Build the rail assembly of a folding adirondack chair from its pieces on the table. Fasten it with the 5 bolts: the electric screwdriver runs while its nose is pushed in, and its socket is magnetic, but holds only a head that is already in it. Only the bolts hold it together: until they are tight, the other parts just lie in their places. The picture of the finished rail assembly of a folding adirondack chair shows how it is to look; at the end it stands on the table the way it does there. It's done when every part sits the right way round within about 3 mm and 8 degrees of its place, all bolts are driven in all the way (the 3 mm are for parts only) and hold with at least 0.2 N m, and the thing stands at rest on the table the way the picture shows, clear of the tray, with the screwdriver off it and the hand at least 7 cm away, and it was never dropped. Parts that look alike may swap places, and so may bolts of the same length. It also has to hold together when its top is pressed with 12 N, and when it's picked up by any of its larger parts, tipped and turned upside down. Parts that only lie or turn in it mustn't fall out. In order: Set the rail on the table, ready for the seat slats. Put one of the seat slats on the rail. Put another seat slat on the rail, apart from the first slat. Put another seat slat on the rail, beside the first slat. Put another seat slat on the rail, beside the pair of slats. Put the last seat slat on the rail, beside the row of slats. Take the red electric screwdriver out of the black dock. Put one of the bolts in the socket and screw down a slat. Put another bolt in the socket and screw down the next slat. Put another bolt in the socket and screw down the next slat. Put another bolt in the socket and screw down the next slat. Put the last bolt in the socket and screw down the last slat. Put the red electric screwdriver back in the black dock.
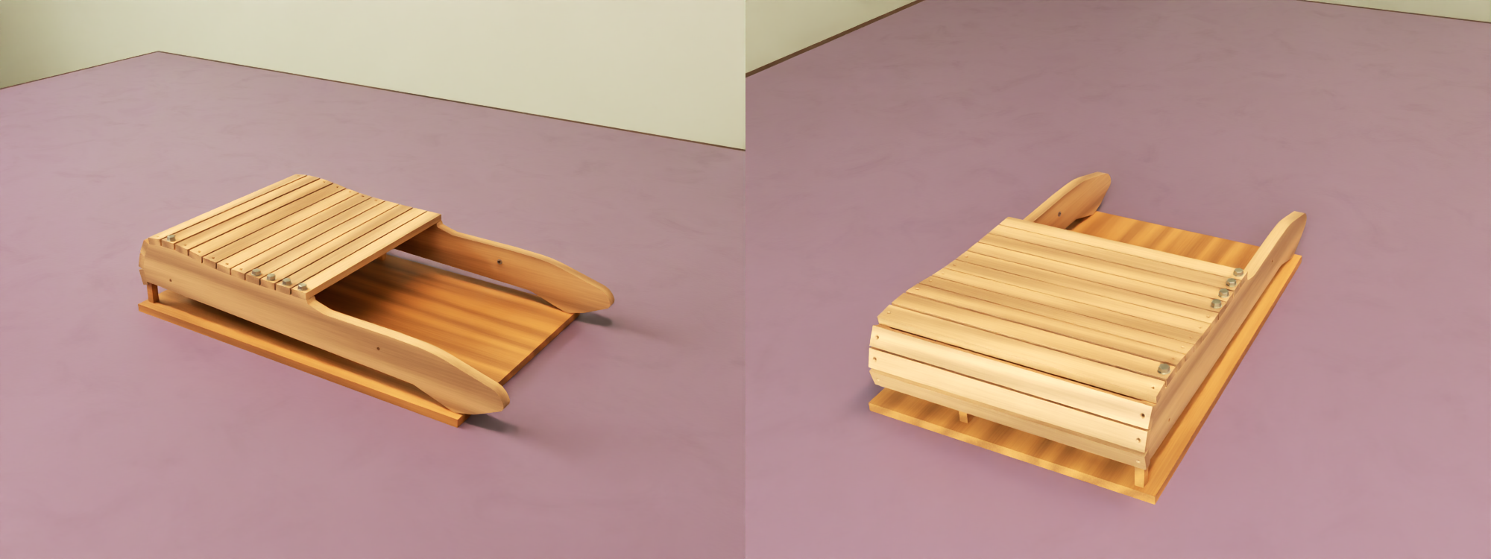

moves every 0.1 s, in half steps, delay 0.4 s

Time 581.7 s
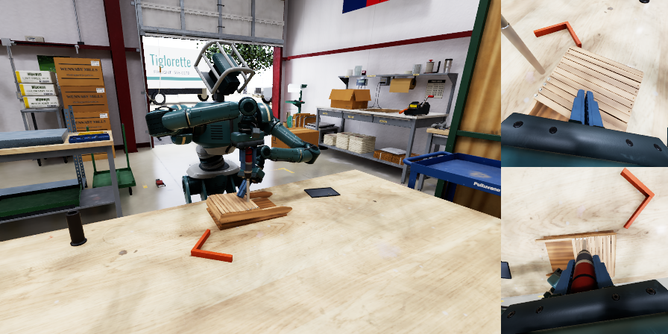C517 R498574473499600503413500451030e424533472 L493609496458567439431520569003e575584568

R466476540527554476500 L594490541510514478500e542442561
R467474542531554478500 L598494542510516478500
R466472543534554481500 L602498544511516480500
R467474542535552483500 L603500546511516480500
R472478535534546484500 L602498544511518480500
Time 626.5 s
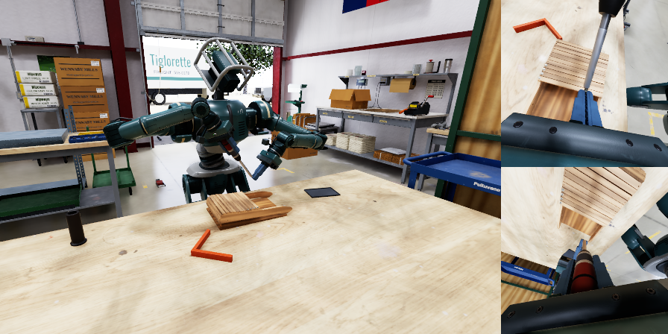C517 R484567498551580531420531552030e386544477 L507596510438568461449502586002e587570583

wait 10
R500500503
R501498504
hold
hold
R500500500
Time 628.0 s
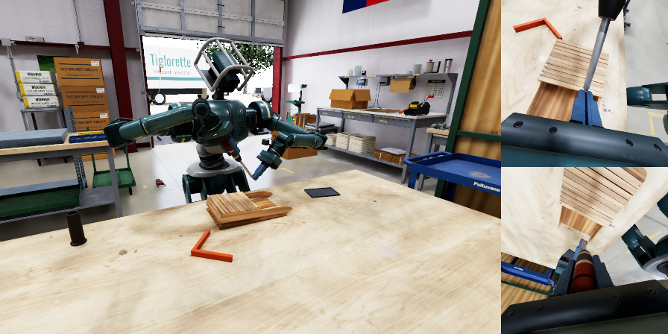C517 R485568498551580531420531552030e386544476 L507596510438568461449502586002e587570583

hold
hold
R500500500
hold
hold
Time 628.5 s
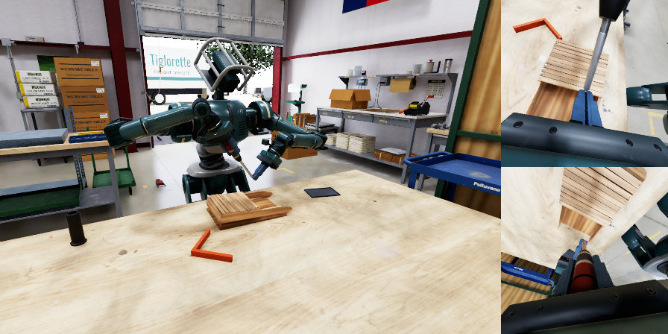C517 R485568499551580531420531552030e386544476 L507596510438568461449502586002e587570583

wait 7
R501500502499496498500
R503502500495490497500
R503502500484472490500
R501502502471454485500
R501502502463440479500
R501502502459432477500
R500500500458430476500
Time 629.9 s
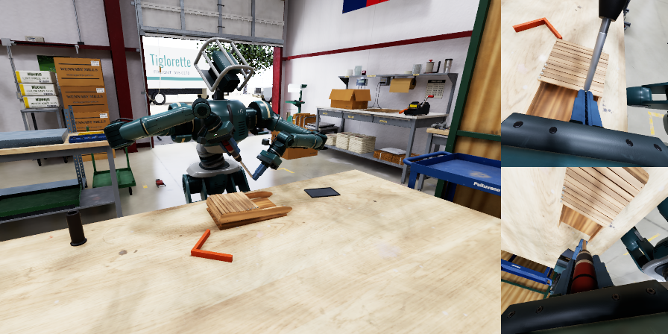C517 R485568498551580531418534546030e387544476 L507596510438568461449502586002e587570583

R500500500456430477500e504506499
R500500500455428476500
R500500500456430477500
R500500500477462488500
R501500502501502502500
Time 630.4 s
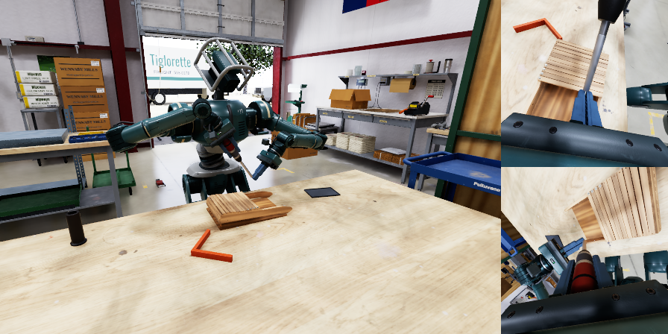C517 R486568498549582531419555482030e388547476 L507596510438568461449502586001e587570583

R501500502510516505500
hold
hold
hold
hold
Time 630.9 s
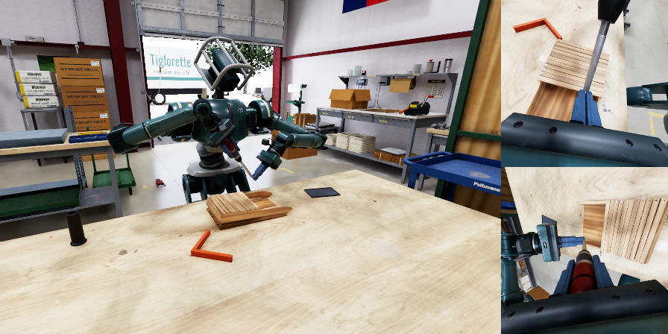C517 R487568498547583530435556448030e389549476 L507596510438568461449502586001e587569583

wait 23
L499500498500500500514
L499500498500500500511
hold
hold
hold
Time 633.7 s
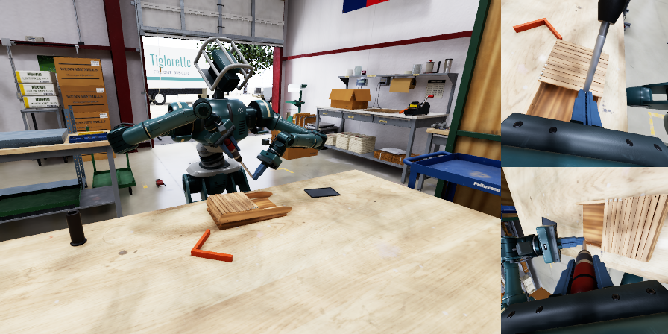C517 R487568498547583530434556449030e389549476 L507596510438568461449502586001e587569583

hold
hold
hold
R499496498 L501500502
R496492495 L505496503
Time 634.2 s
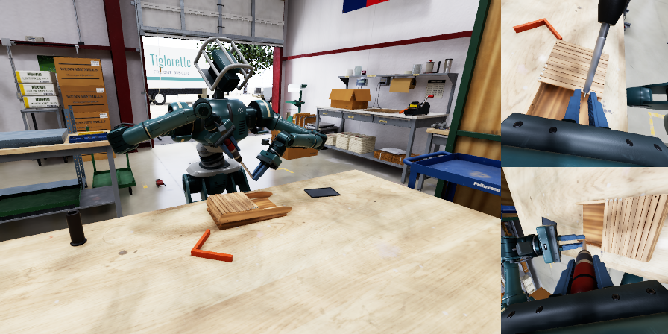C517 R487568498547583530434556449030e389549476 L507596510438568461449502586012e587569583

R492488488500500503500 L508490506
R489488475495502510500 L508484503499498498500
R489490457492504518500 L502484499499496498500
R487494440487504527500 L490488488497494497500
R486500422483506536500 L473494478496492495495
R488508410479506542500 L453504467495490494500
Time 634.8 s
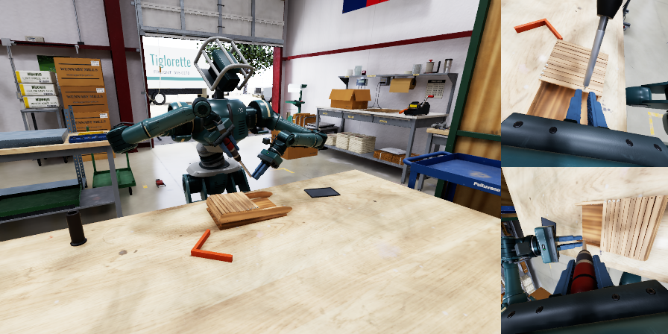C517 R486566496546584530433555449030e389548476 L508595511438568461449502586012e588569584

R490516406477506544500 L436512457493486495500
R492520417479506540500e552464492 L426518448492484494500
R493522434482506531500e537460497 L422520446492484494500
R495522451487504522500 L422520446490484495500
R497520469492502515500e516478500 L424522449490486495500
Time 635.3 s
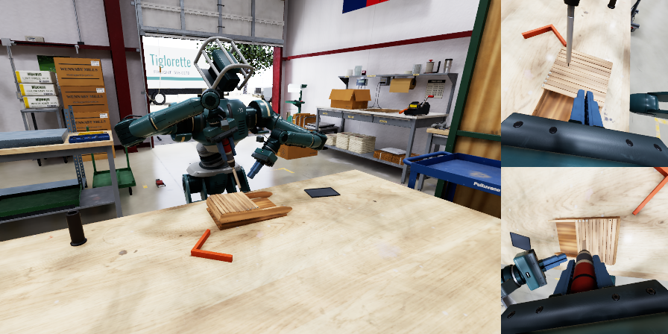C517 R482566480523596517420529447030e398541473 L503593507442569456444506583003e585569577

R498516486 L432530455493486495500
R500508497e498486501 L444534463493488495500
L462538475495492497500
R500500500 L477534483496496498500
L488530492
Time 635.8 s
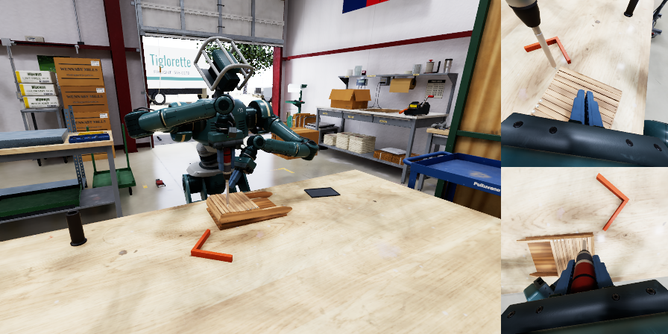C517 R480573463497600503414499449030e407534471 L481599492453568443433516573003e570576557

L495524497
L498518501
hold
L500502500
hold
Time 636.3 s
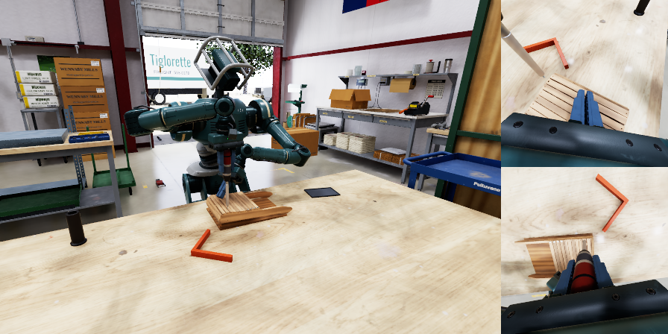C517 R480574463497600503414499448030e407533472 L473607487458567438430519569003e559582551

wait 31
R500500500
R500508503
R498516504
R498514504
hold
hold
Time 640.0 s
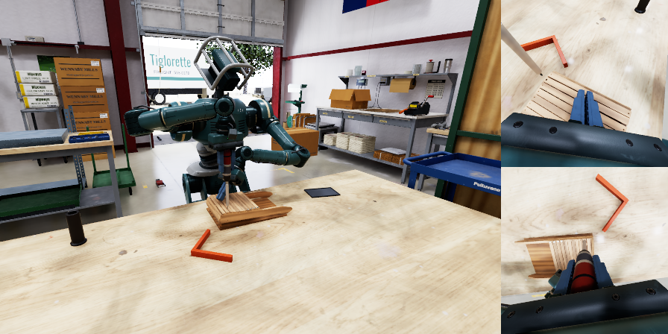C517 R480574463497600503414499448030e407533472 L473609487458567439430519569003e559583552

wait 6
R500500500
R500502500
R500504500
R500506500
R500508500
R500508500
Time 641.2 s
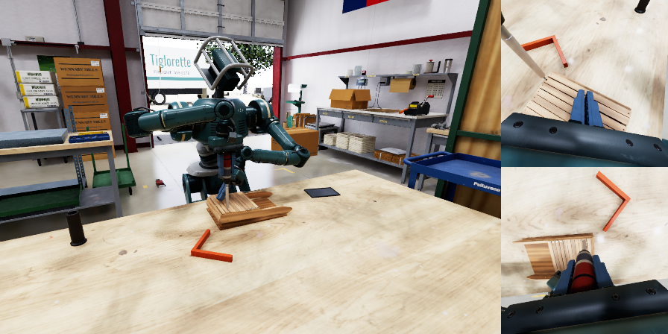C517 R480576464497600503414499448030e406534472 L473609487458567439430519569003e559583552

R500506500
R498506501
R498504501
R500504500
R500498500
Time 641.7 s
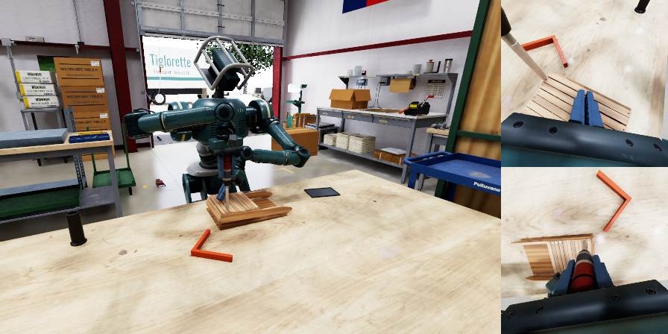C517 R480578464497600503414499448030e406535471 L473609487458567439430519569003e559583552

hold
hold
hold
hold
hold
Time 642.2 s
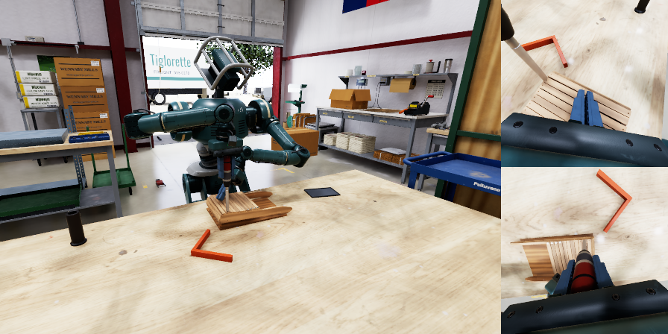C517 R480579464497600503414499449030e406535471 L473609487458567438430519569003e559583552

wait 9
R500500500
hold
R500500503
hold
hold
hold
hold
R500500500
hold
hold
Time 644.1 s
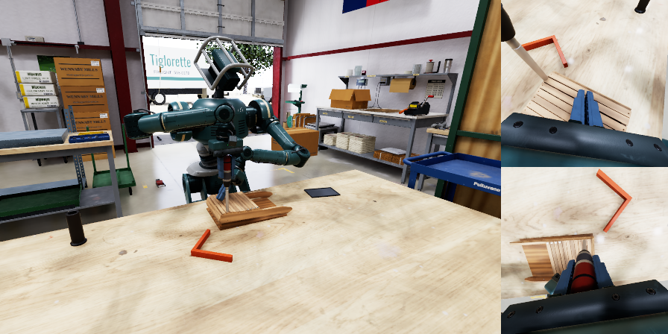C517 R480579464497600502414499448030e406535471 L473609487458567439430519569003e559583552

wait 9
L500502500
L500506500
L501508502
L501508502
L501508502
L501508502
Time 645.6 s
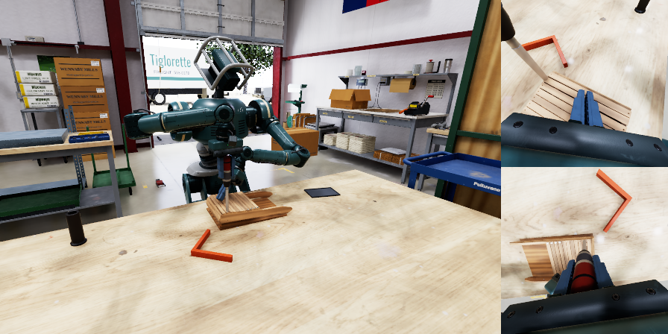C517 R480579464497600503414499448030e406535471 L473609487458567438430519569003e559583552

L501510502
hold
hold
hold
hold
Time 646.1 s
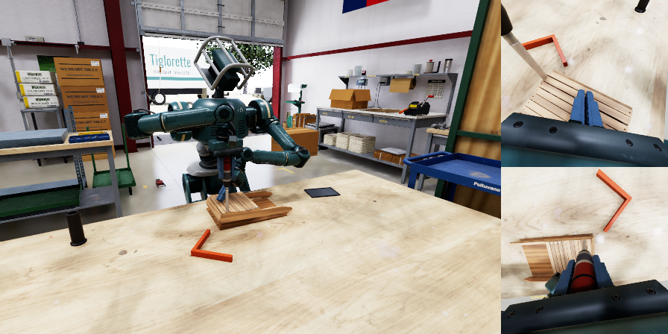C517 R480579464497600502414499448030e406535471 L473610487457566438430519569003e559584553

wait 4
Le483530514
hold
R500506500
R500514500
R500518500
R502518499
hold
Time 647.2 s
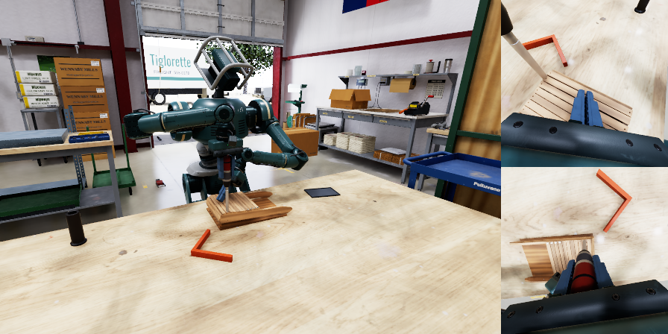C517 R480579464497600502414499448030e406535471 L473610487457566438430519569003e558588555

hold
hold
hold
hold
hold
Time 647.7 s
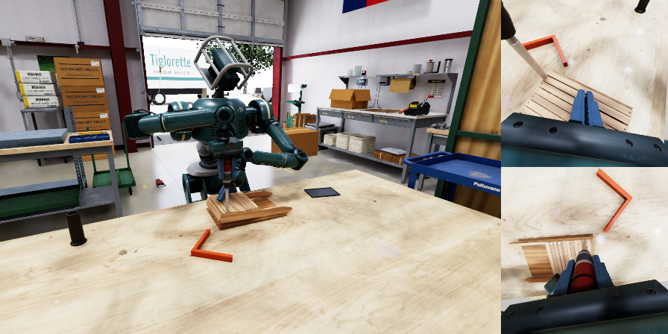C517 R480580464497600502414498449030e406536471 L473610487457566438430520569003e558588555

hold
hold
hold
R500514500
hold
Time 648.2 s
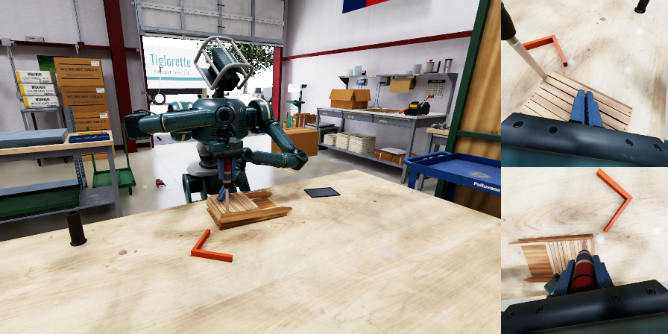C517 R480580464497600502414498448030e406536471 L473610487457566438430520569003e558588555

hold
hold
R500514500
hold
hold
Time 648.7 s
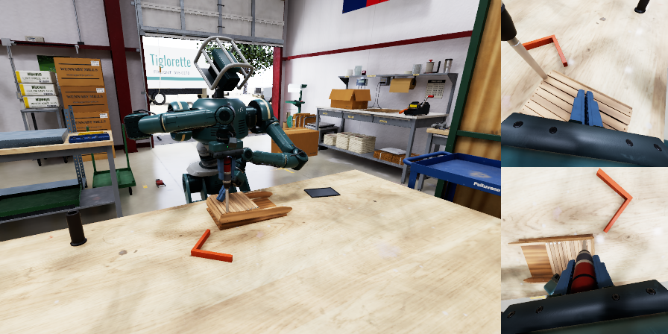C517 R480581464497600502414498448030e406536471 L473610487457566438430520569003e558588555

R500514497
hold
R500516500
R500514500
hold
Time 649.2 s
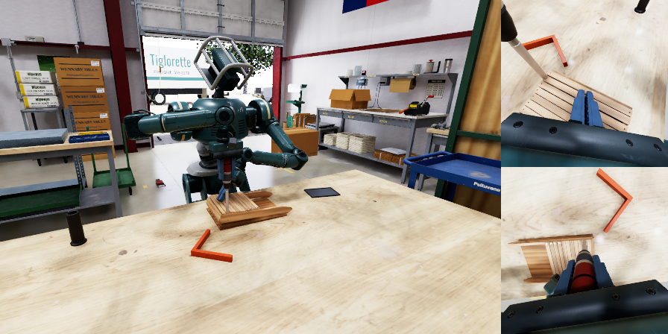C517 R480581464497600502414498448030e406536471 L473610487457566438430520569003e558588555

hold
hold
R500514500
hold
R500516500
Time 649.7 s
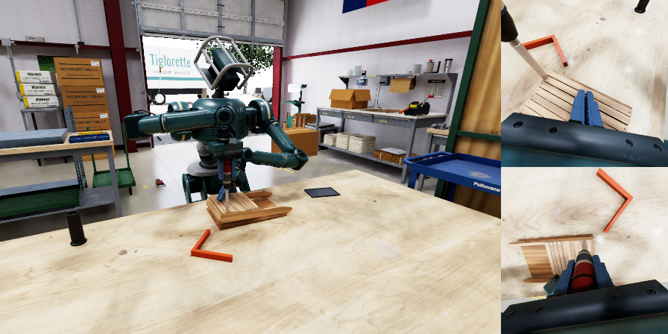C517 R480581464497600502414499448030e406536471 L473610488457566438430520569003e558588555

hold
R502514499
hold
hold
R500514500
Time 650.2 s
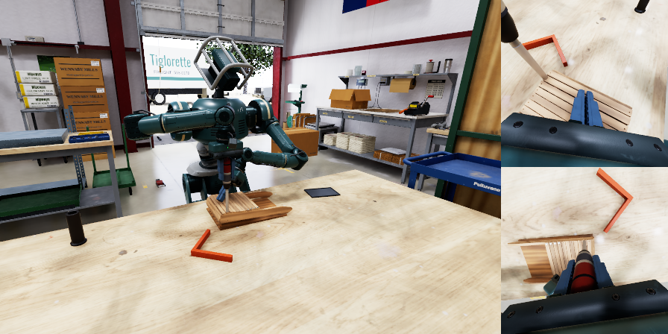C517 R480581464497600502414499448030e406536471 L473610488457566438430520569003e558588555

hold
hold
hold
R500516500
hold
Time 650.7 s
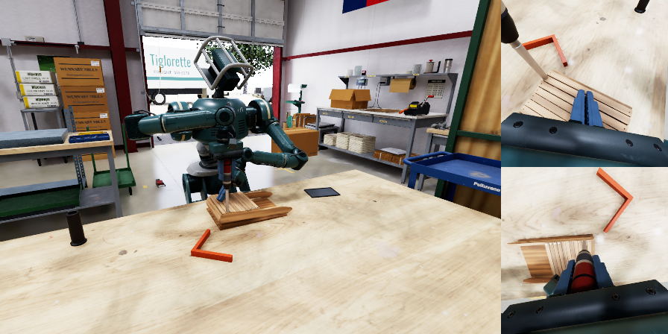C517 R480581464497600502414498448030e406536471 L473610488457566438430520569003e558588555

hold
hold
Re511578498
Le499502498
R500514497
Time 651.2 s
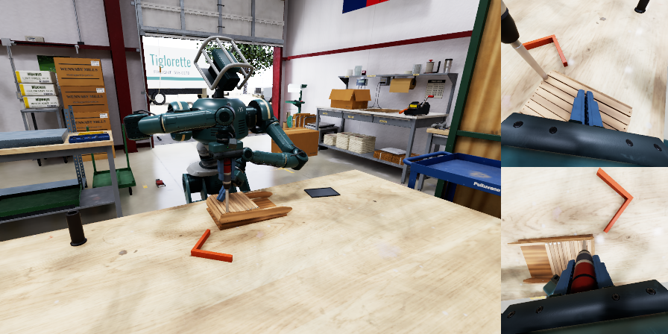C517 R480581464497600502414498448030e406536471 L473610488457566438430520569003e558588555

R499512498
R500508500 L500510500
R500500500e497490500
R500492500
R500484500e497478500
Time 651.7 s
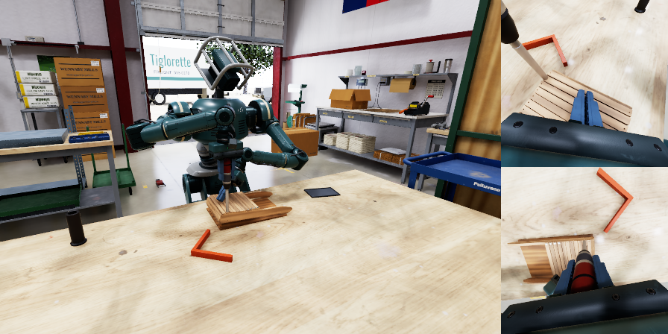C517 R480581464497600502414499448030e408544471 L473610488457566438430520569003e558588555

R500476500e497472500 Le498502501
R500466500e498464501
R499470498
R500474497e500476503
R500484500
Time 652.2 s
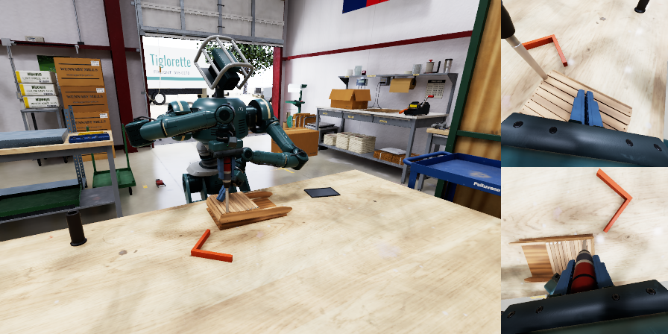C517 R480579464497600503414499448030e407541471 L473610488457566438430519569003e558587555

hold
hold
R500498500
hold
hold
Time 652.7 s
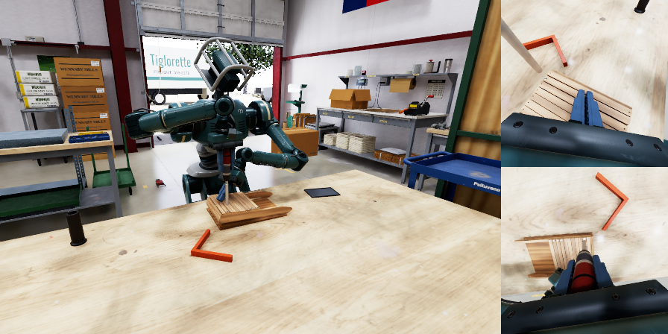C517 R480573464497600503414499449030e407535472 L473610488457566438430519569003e558589555

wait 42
E495500
E476500
E446500
E412500
E383500
E363500
E356500
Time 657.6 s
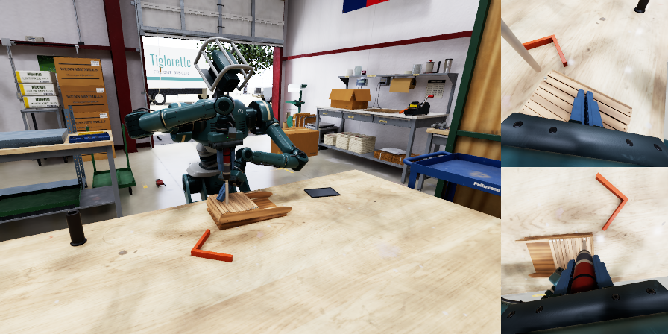C517 R480573464497600503414499448030e407535471 L473610488457566438430519569003e558589555

E362500
R500500498 E382500
E414500
E450500
hold
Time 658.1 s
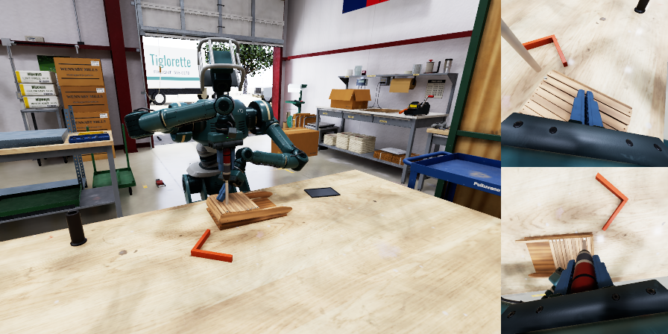C517 R480573464497600503414499448030e407535471 L473610488457566438430519569003e558589555

hold
hold
hold
hold
hold
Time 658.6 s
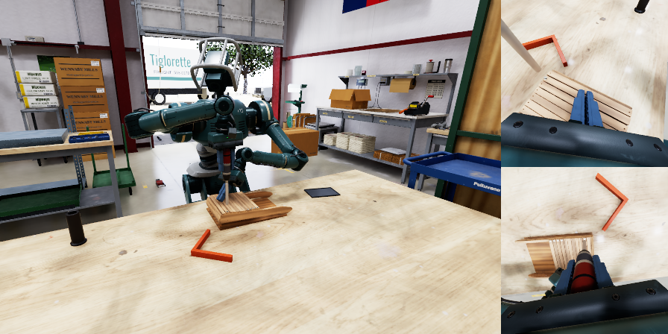C517 R480573464497600503414499449030e407535471 L473610488457566438430519569003e558589555

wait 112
R498496500 L502506500
R498488500e496488503 L502500502
R490480502500502500500e489476504 L507490505504500497500
R478476504500506500500 L517476511504500497500
R462472506500510500500 L531468520505500495537
R444472507500514500500e449486512 L545470532509500494500
R428474509500518500500 L559472541511500492500
R413482512500520500500 L574478550514500489500
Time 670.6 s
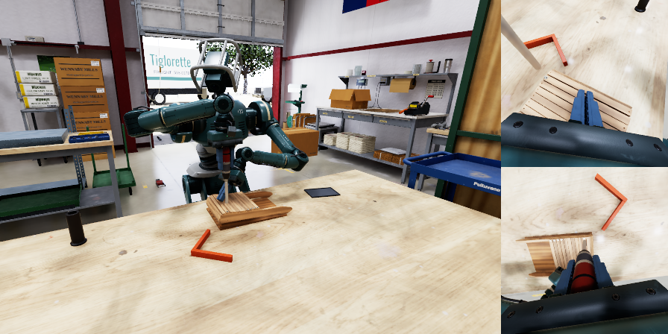C517 R479571464497600503414499449030e406533472 L473610488458567439430519569003e558588554

R403488514500522500500 L583484558516500489500
R398492513500524502500 L588490562518500488500
R398492513500526502500 L591490563518500486500
R400494512500526502500 L591490563518500486500
R399496515500524500500 L591490563518500486500
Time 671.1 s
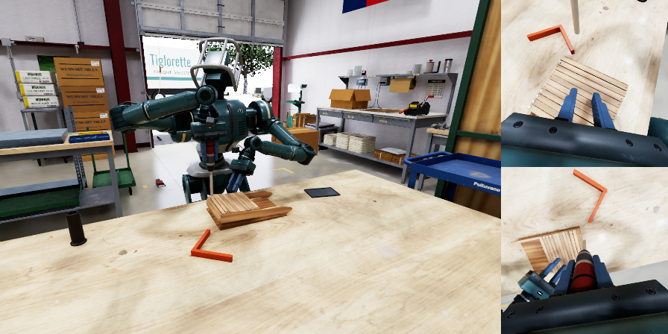C517 R463565466498600503408499461030e391530476 L486602497462574444431518570032e568581558

R398498513502524500500 L591490565518500488500
R398500513502526502500 L591488565518500488500
R398498513500526502500 L591486563516500487500
R415498511500520502500 L576488552514502489500
R446498507500512500500 L548494535511502494500
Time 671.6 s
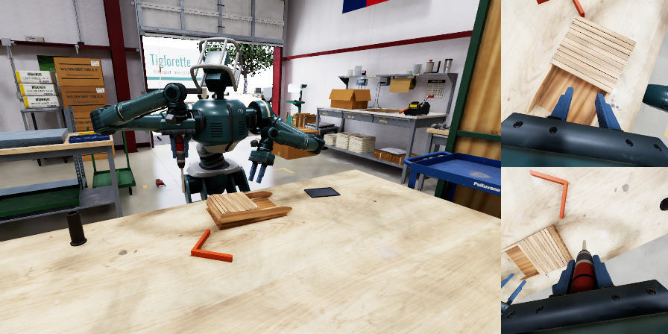C517 R436563470499600503402499482030e368534488 L510598513471585456433515573040e583572574

R470500502500508502500 L528498519507500496500
R480498500500506502500 L523498512
R480498500500506500500 L521496512504500497500
R478498501500506498500 L519496514503500495500
R478500501500506500500 L519496514504500497500
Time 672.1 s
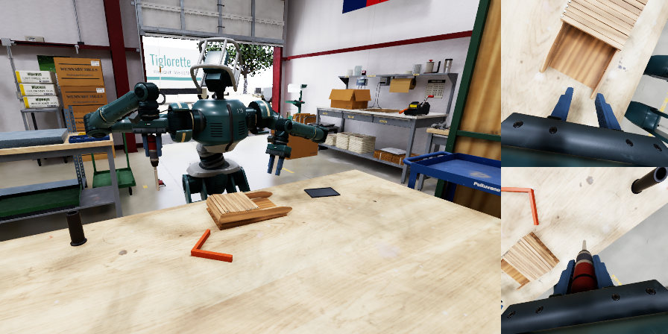C517 R413563473499600504400499501030e353540503 L529595527479592467435512575040e591563591

R478498501 L521498514504500497500
R478498502500504502500 L521498512505500497500
R461498498500510500500e481494535 L535494523507500494500
R432498489500520500500e470490555 L562488542511500492500
R412498479500524500500 L584486560514500489500e505464574
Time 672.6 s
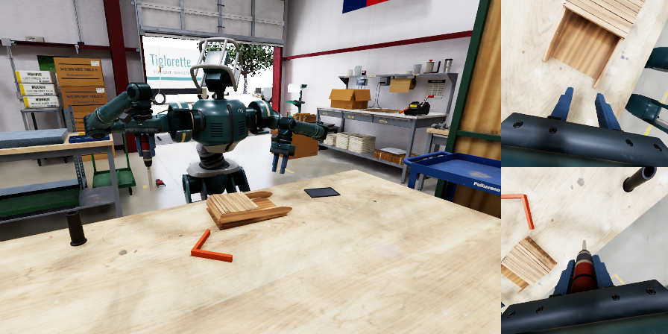C517 R408563473500600504400499507030e350541508 L534594530482594470435511575040e592561596

R409498466500526500500e481498545 L591488565518500488500
R415496452500526502500 L590486561518500488500e496476568
R420492441498526500500 L585482558516500487500
R424498436498524500500e505494493 L577488556516500489500
R428496429498524500500 L567486546512500489500
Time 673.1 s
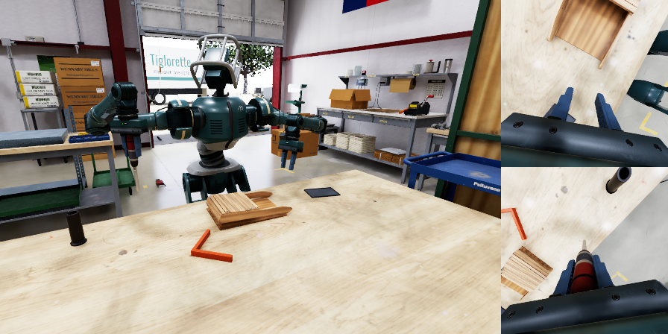C517 R394563471500600504402499519030e345540517 L547592539487597478435509576040e593553608

R433498430500524502500 L550492535509500492500
R435498434500522502500 L533496524507500494500
R445498442498520502500e516494470 L519496514
R461498457498514500500 L509498506e498504502
R476498470498510500500e511496483
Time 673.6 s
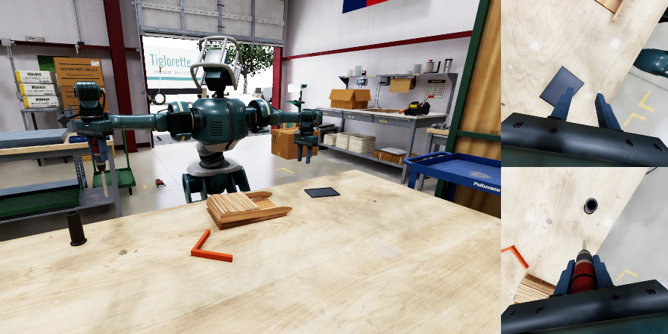C517 R372563456501600504409499541030e344539519 L568587553497600491436505577040e591546624

R481498475498508500500
R483496477498506500500
R484498483500504500500
R487498486500504500500
R492500491
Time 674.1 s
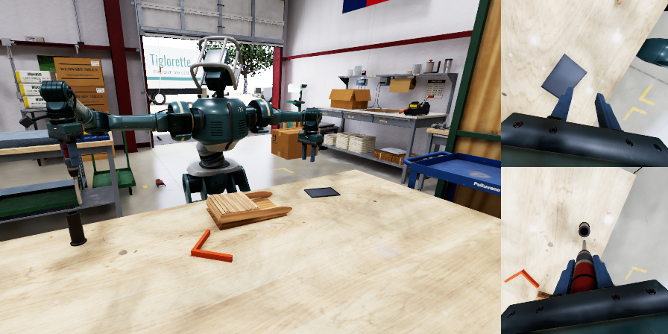C517 R359563444501600504416499555030e348539511 L573587557499600494436504577040e590545628

hold
hold
hold
hold
hold
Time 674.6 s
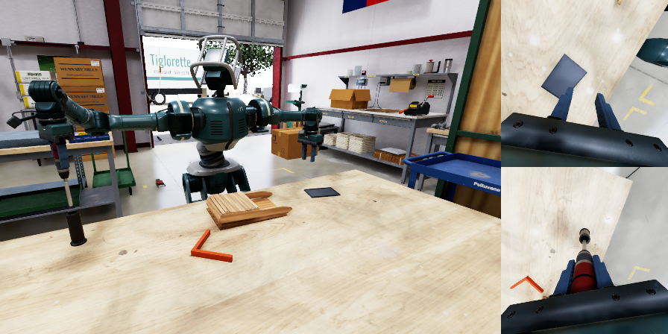C517 R355563440501600504419499558030e349539508 L573587556500600494436504577040e590545628

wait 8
R500504500e497492505
R500510502
R498522502e493486516
R498534502 Le502508498
R500548502e490480520
R500558502 Le502510498
R500566500e492466522
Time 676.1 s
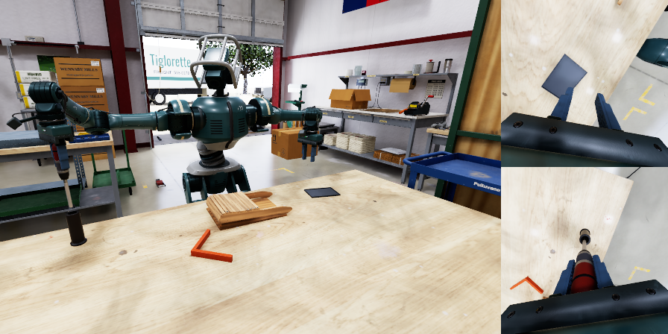C517 R355564440501600504419499558030e349538509 L573587556500600494436504577040e590544628

R500570500 Le502512498
R500556500e498478509
R500554502
R498538500
R500530500
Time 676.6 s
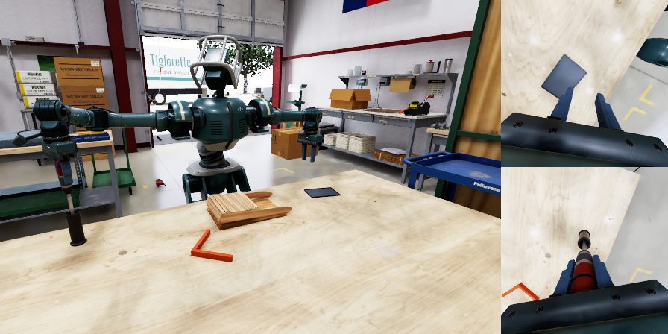C517 R355578440501600504419499558030e347535514 L573587557500600494436504577040e590544628

R500518500
R500510500
hold
hold
hold
